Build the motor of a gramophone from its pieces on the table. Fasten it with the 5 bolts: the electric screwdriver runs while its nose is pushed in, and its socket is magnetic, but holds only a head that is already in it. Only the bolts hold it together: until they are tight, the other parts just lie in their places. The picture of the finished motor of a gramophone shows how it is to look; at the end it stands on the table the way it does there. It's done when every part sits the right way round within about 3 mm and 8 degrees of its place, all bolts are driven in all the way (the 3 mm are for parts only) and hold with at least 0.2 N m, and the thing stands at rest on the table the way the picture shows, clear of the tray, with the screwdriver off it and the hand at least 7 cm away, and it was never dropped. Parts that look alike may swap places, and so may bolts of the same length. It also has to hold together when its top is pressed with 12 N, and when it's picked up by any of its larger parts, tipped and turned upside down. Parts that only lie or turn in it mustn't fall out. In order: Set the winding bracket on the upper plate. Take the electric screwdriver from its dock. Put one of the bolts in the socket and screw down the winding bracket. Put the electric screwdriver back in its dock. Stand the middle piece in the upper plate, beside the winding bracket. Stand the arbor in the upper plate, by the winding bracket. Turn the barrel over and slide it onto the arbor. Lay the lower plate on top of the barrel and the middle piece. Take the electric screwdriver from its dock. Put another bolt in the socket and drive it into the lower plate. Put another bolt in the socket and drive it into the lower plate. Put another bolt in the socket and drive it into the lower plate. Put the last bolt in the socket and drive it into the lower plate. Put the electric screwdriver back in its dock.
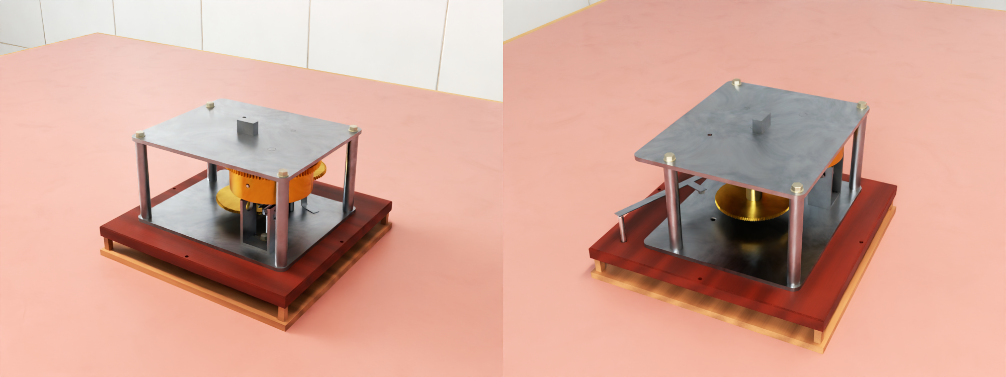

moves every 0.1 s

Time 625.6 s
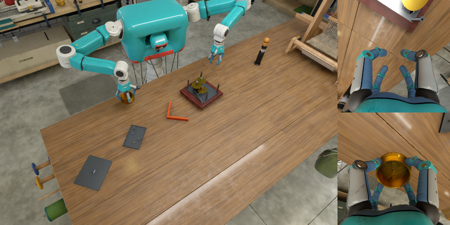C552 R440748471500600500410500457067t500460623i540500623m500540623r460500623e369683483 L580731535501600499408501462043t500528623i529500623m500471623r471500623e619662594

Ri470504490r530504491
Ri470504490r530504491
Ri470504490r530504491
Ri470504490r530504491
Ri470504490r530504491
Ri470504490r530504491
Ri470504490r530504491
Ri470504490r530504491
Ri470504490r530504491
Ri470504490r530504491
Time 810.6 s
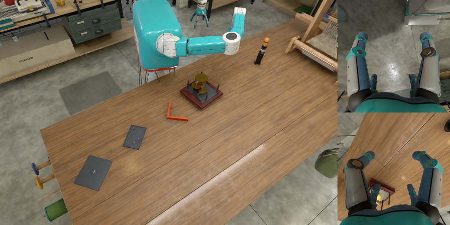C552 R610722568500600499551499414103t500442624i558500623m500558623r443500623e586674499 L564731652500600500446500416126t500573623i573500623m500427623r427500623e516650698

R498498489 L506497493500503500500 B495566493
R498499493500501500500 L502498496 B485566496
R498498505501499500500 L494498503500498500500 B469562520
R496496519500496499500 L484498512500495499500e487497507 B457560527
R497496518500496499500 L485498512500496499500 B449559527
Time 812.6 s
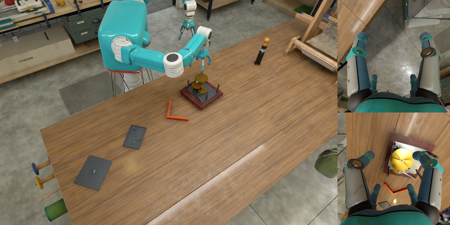C552 R550722511501600500515500401103t500442624i558500623m500558623r443500623e506675453 L539731606499600500418499443126t500573623i573500623m500427623r427500623e511650667

R498499490 L501498490 B495541452
R500498496500500500500 L498498496 B496537461
R504498503500498500500 L497498503500498500500 B497535469
R506499505500497500500 L498499505500497500500 B498533470
R505499504500497500500 L497498504500497500500 B498532480
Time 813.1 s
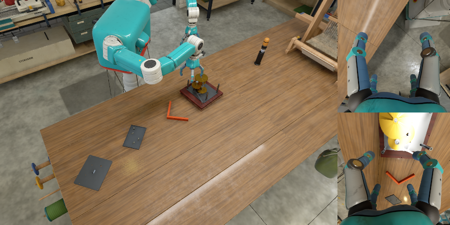C552 R537723492500600500498500400103t500442624i558500623m500558623r443500623e482675444 L542731588500600500410500457126t500573623i573500623m500427623r427500623e526650652

R507498510500497500500 L496498510500497500500e496496507
R509497514500496499500 L496498515500496500500
R509498513499496499500 L497499513500496500500
R505499508 L497499507
hold
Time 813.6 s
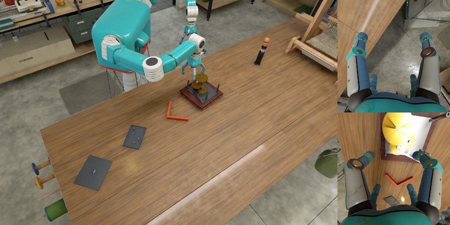C552 R540723496500600499503499400103t500442624i558500623m500558623r443500623e485675449 L540731591500600500412500453126t500573623i573500623m500427623r427500623e525649656

hold
R499499499
hold
hold
R499498500
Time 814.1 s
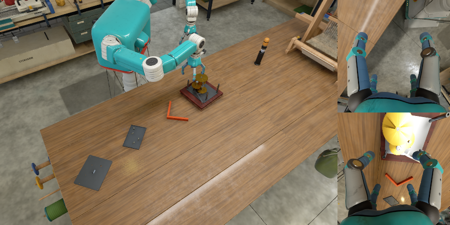C552 R540723496500600499503499400103t500442624i558500623m500558623r443500623e485675449 L540731591500600500412500453126t500573623i573500623m500427623r427500623e525649656

B500500500
hold
hold
hold
R499499500
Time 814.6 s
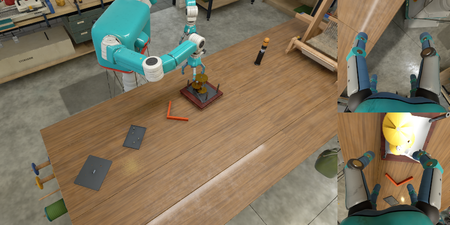C552 R540722496500600499503499400103t500442624i558500623m500558623r443500623e484675449 L540731591500600500412500453126t500573623i573500623m500427623r427500623e525649656

hold
hold
hold
hold
hold
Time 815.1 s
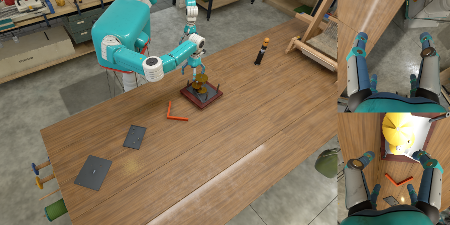C552 R540723496500600499503499400103t500442624i558500623m500558623r443500623e485675449 L540731591500600500412500453126t500573623i573500623m500427623r427500623e525649656

hold
hold
hold
hold
hold
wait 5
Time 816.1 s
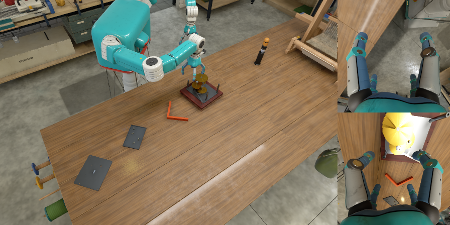C552 R540723496500600499503499400103t500442624i558500623m500558623r443500623e485675449 L540731591500600500412500453126t500573623i573500623m500427623r427500623e525649656

hold
hold
hold
hold
hold
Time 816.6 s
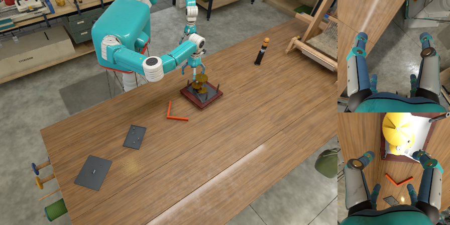C552 R540723496500600499503499400103t500442624i558500623m500558623r443500623e485675449 L540731591500600500412500453126t500573623i573500623m500427623r427500623e525649656

hold
hold
hold
hold
hold
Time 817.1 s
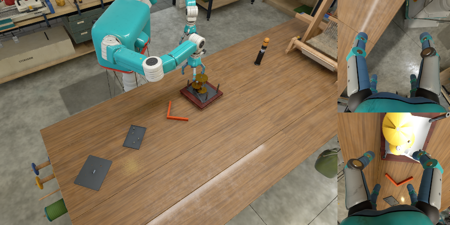C552 R540723496500600499503499400103t500442624i558500623m500558623r443500623e485675449 L540731591500600500412500453126t500573623i573500623m500427623r427500623e525649656

hold
hold
hold
hold
hold
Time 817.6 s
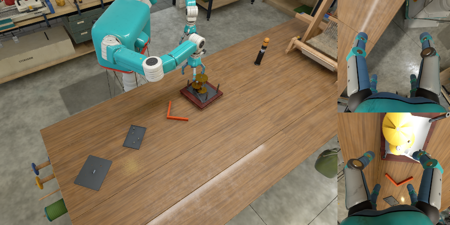C552 R540723496500600499503499400103t500442624i558500623m500558623r443500623e485675449 L540731591500600500412500453126t500573623i573500623m500427623r427500623e525649656

hold
hold
hold
hold
hold
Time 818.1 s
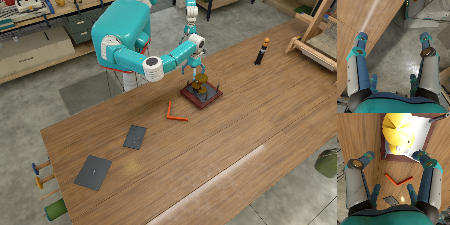C552 R540723496500600499503499400103t500442624i558500623m500558623r443500623e485675449 L540731591500600500412500453126t500573623i573500623m500427623r427500623e525649656

hold
hold
hold
hold
hold
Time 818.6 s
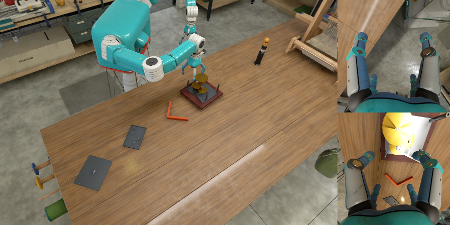C552 R540723496500600499503499400103t500442624i558500623m500558623r443500623e485675449 L540731591500600500412500453126t500573623i573500623m500427623r427500623e525649656

hold
hold
hold
hold
hold
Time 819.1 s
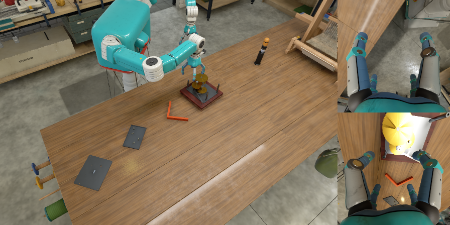C552 R540723496500600499503499400103t500442624i558500623m500558623r443500623e485675449 L540731591500600500412500453126t500573623i573500623m500427623r427500623e525649656

hold
hold
R498499499t500502500i498500500m500499500r502500500
R492500492t500501500i499500500r501500500
R484502484500501500500t500502500m500499500
